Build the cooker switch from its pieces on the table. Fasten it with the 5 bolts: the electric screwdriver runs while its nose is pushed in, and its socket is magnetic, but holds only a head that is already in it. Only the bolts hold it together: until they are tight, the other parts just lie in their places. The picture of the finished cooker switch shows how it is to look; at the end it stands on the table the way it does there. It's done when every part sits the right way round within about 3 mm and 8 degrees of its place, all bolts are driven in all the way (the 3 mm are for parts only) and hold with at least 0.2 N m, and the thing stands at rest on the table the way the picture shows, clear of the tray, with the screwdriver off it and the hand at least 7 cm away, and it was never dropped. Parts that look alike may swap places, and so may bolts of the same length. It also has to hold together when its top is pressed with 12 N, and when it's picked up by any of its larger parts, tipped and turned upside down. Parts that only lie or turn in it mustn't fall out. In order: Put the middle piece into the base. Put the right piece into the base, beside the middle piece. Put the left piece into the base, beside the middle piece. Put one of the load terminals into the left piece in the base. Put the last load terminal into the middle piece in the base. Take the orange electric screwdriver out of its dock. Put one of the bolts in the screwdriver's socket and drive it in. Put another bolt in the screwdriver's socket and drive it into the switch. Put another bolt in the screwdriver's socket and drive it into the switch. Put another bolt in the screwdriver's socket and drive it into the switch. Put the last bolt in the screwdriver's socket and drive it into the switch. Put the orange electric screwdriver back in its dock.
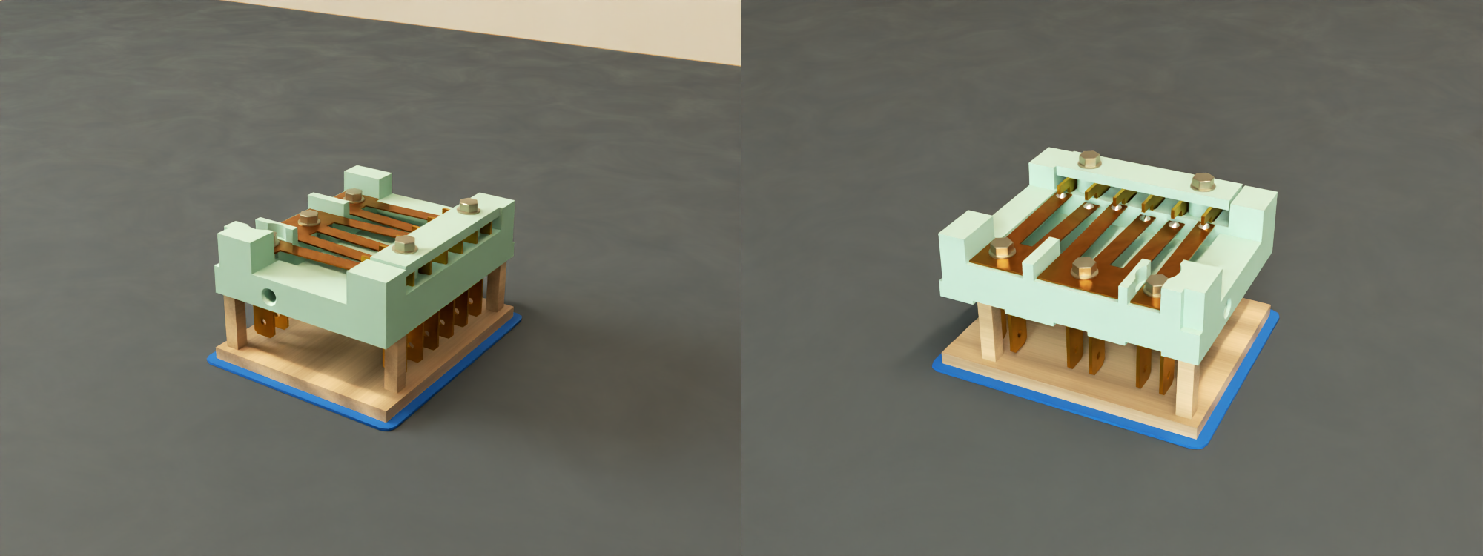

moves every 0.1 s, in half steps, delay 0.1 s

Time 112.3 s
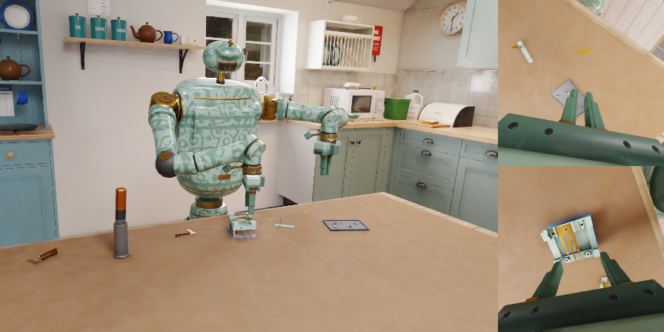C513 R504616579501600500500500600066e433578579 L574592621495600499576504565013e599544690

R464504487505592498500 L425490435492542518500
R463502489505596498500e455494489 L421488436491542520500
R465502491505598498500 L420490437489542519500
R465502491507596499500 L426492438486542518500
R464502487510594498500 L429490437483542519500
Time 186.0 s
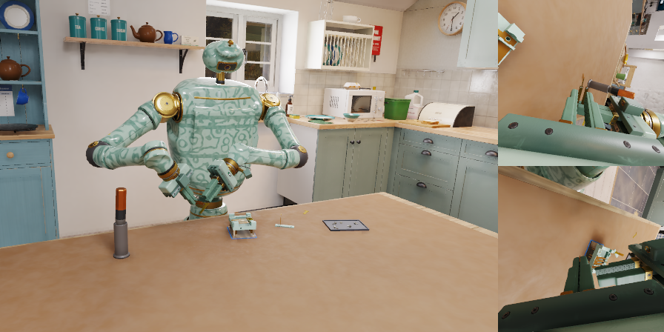C513 R459607569550580533546443568000e373574592 L468603566454558433454420462013e551580646

L491510490
L492508492
L495504496
L498502499
hold
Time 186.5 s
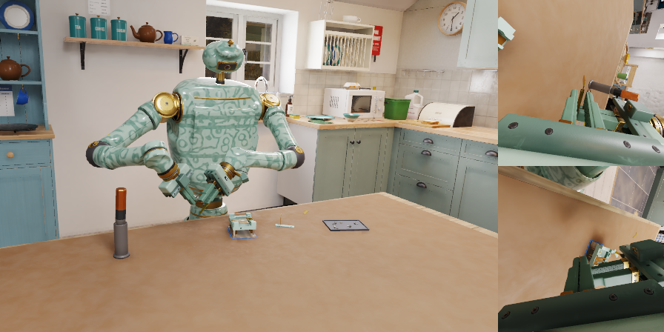C513 R459607569550580533546443568000e373574592 L466606564454558433453420463013e549580645

L500500500500500500487
hold
hold
hold
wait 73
L499498502499500497514
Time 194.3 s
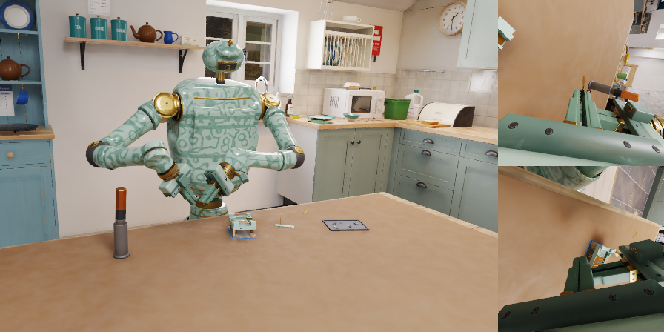C513 R459607569550580533546443568000e373574592 L466606563454558433454420463005e548580645

L499498502499500497508
L499498502500502500500
hold
L500500500
L499498502
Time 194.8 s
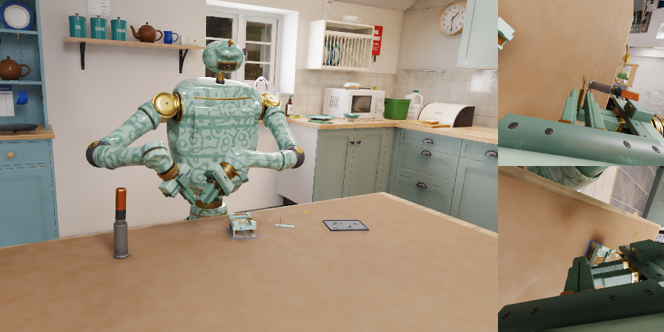C513 R459607569550580533546443568000e373574592 L466606564453558433453420463013e549580645

L500496504
L507490509
L513484516
L512482518
L509486515
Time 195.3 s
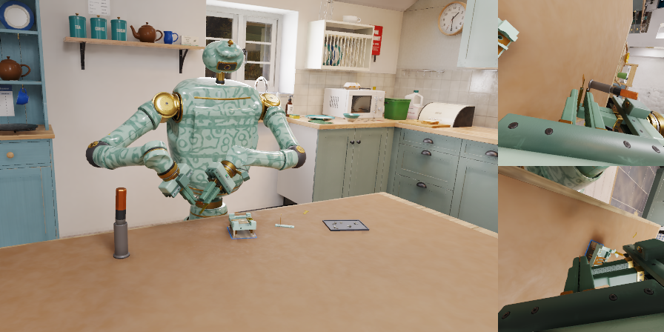C513 R459607569550580533546443568000e373574592 L467603566454558433453420463013e552580646

L505492509
hold
hold
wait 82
L498502499
L498504495500498500500
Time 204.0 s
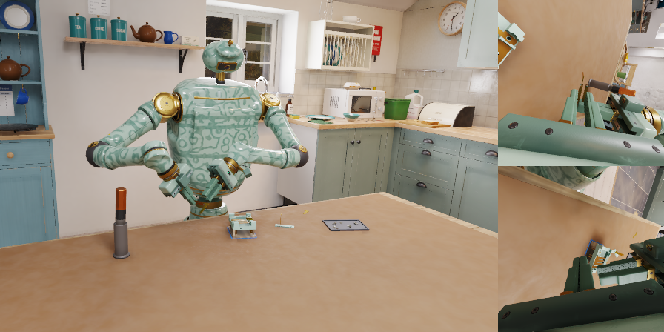C513 R459607569550580533546443568000e373574592 L468602567454558433453420463013e552580646

L496508489
L495510487
L494510489
L495508491
L496506494
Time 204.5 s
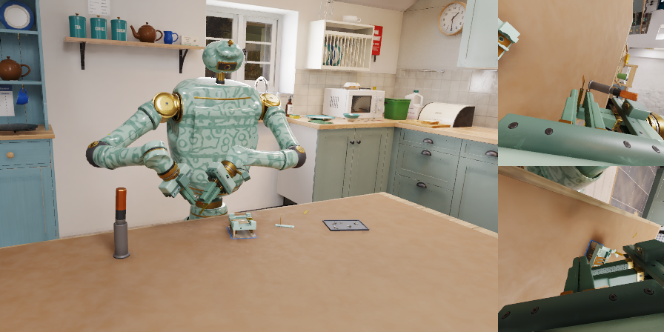C513 R459607569550580533546443568000e373574592 L467605564454558433453420463013e550580645

L498504495
hold
hold
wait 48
L497498501499498502500
L497498503
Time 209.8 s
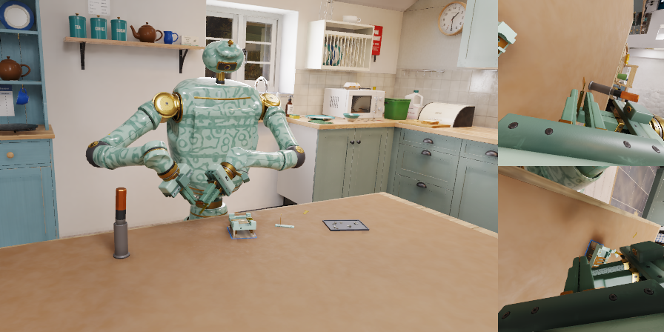C513 R459607569550580533546443568000e373574592 L467605563454558433453420463013e549580645

L497500503
hold
hold
L499498502500500500487
hold
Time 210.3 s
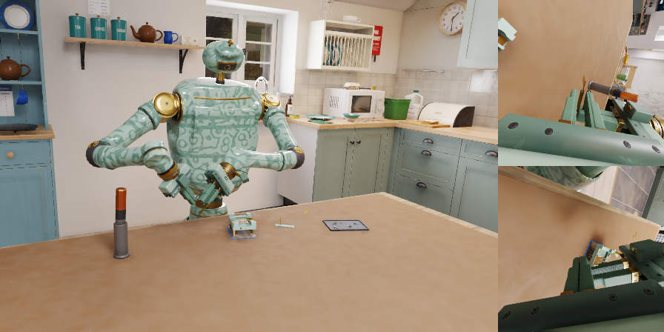C513 R459607569550580533546443568000e373574592 L466606564454558432454419462013e549581645

hold
hold
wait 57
R500500500500500500514
R500500500500500500512
hold
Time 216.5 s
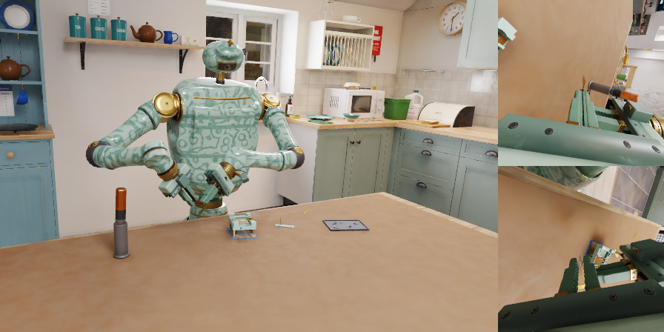C513 R459608569550580533546443568012e373574592 L466605564454558432454420462000e549581645

R499498502
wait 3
R498496499
R493488495
R487478490
R480468485497500501500 L503498503502498501500
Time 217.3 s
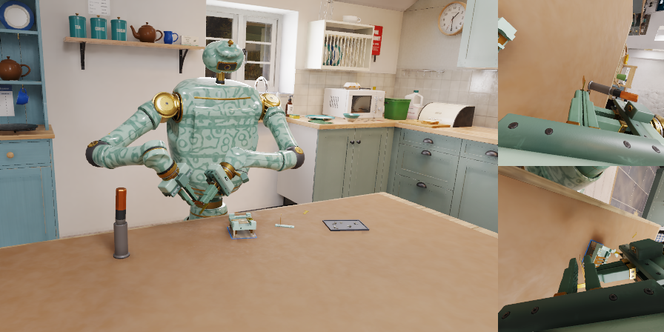C513 R458605568550580533546443568012e372572592 L466605564454558432454419462000e549581645

R473458477491500511500 L513498510513494501500
R472454473486500522500 L526498515527486503500
R480464470479500534500 L544496523544476504500
R487476470472500545500 L556496531556468502500
R493482471469500548500 L560494537560462497500
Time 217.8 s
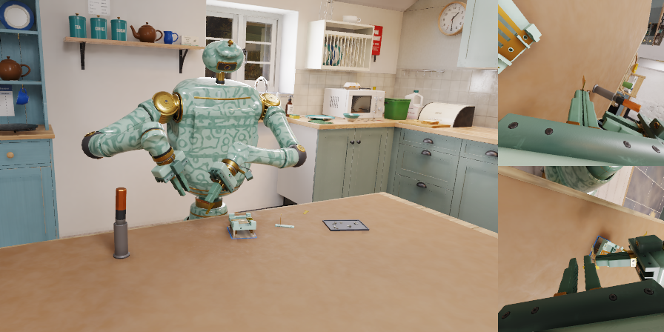C513 R452596561533592521556463574012e374562584 L474605568461572443463431438000e552576643

R494486473470500546500 L561492539559458495500
R496490479475500537500 L561490539556454491500
R498492484482500527500 L561490539555452489500
R498496490489500515500 L558492538552452485500
L556498537547452481500
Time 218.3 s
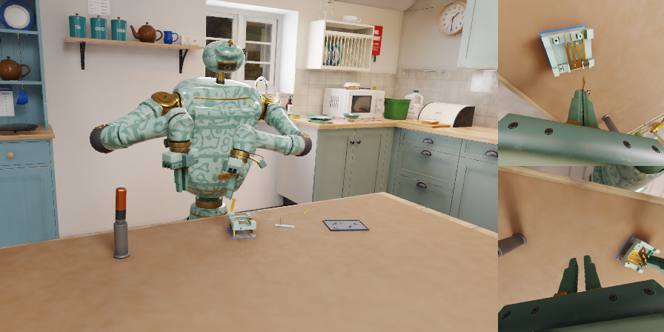C513 R451593555500600499562501578012e384557576 L490603577484596476495474403000e554561637

L547510533538458482500
L537522525529468484500
L522528514517482490500
L511526505509492495500
L504514502
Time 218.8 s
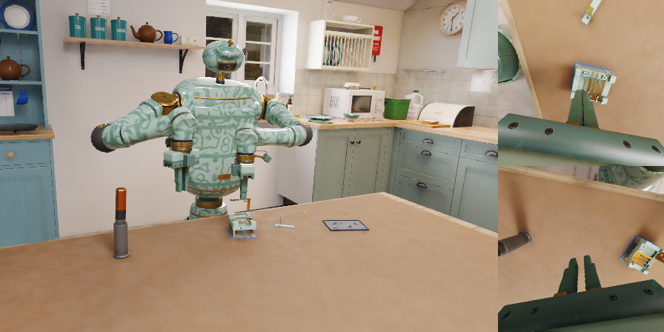C513 R451593555499600499562502578012e384557576 L500608584500600500521500402000e552555634

L501504503
hold
hold
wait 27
L500500500
L499504502498502499500
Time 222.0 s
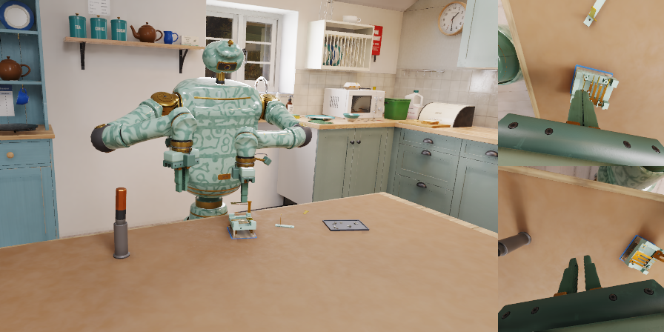C513 R450593555499600499562502578012e384557576 L501610584500600500522500402000e552556634

L499510502
L499514502
L500512500
L501508498
L501504498
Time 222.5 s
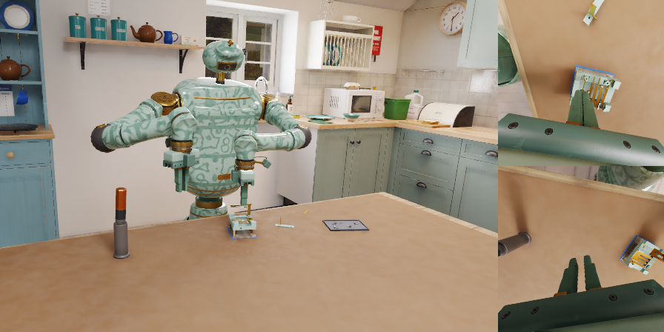C513 R450593555499600499562502578012e384557576 L500613583501600500521500402000e552558635

L499504497
L501504498
L500504500
L501504503
hold
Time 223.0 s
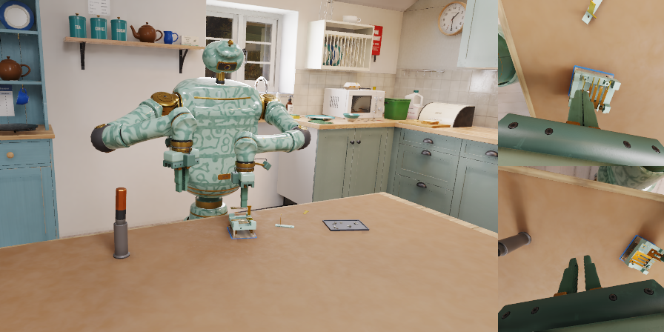C513 R450593555499600499562502578012e384557576 L500614583501600500521500402000e552559635

L499502502
hold
hold
hold
L499498502
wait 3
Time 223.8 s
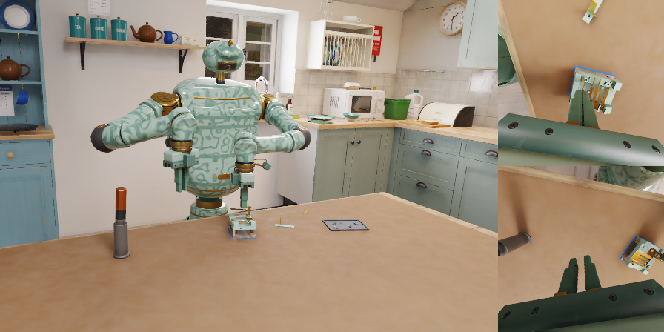C513 R450593555499600499562502578012e384557576 L500615583501600500521499402000e552559635

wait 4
L500502500
L502506501498498499500
L501510503
L501516503500498500500
L500518500500496500500
L500520500500496500500
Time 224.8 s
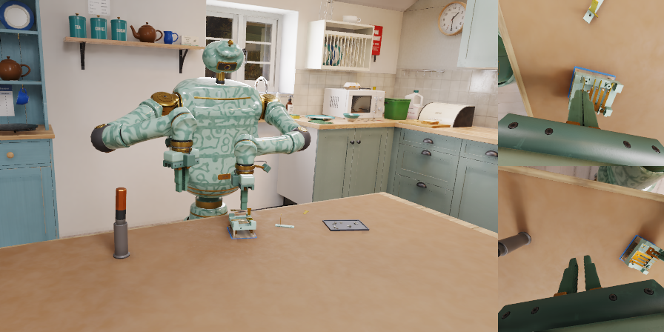C513 R450593555499600499562502578012e384557576 L501618583501600499523499403000e551561636

L500516500
L500512500
L499508502500502500500
L499504502500504500500
L499502502500506500500
